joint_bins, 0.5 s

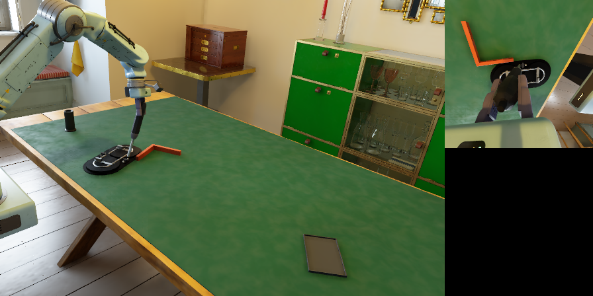R joints 1 42 16 82 -51 81 -121, 622 35 199, -9 -28 -96, -83 -51 22, 28. Torso joints 492. Base. Camera -91 -993 640, 69 59 -42, 68 -73 8

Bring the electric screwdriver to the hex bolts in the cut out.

128 130 128 126 128 130 126 0 128 128 128 128
